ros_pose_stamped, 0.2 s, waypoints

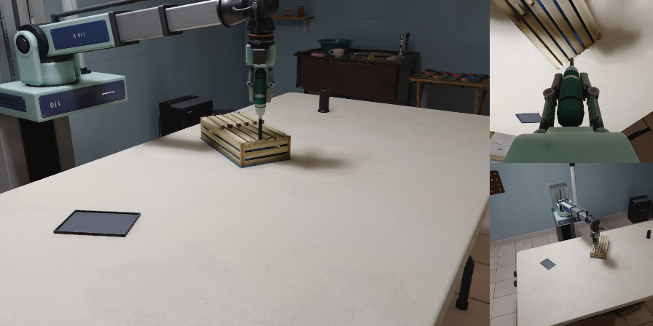R 759 138 194, -3 3 -100, 90 43 -1, 30. Base. Camera 1405 -873 449, -53 77 -35, 82 57 -1
pose: {position: {x: 0.7593, y: 0.1376, z: 0.1942}, orientation: {x: -0.535, y: -0.845, z: -0.003, w: 0.019}}
gripper: {position: 0.0299}
base: {forward: 0.0000, left: 0.0000, turn_left: 0.000}

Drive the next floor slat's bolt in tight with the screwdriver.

pose: {position: {x: 0.7593, y: 0.1376, z: 0.1902}, orientation: {x: -0.535, y: -0.845, z: -0.005, w: 0.017}}
gripper: {position: 0.0004}
base: {forward: 0.0000, left: -0.0004, turn_left: 0.000}
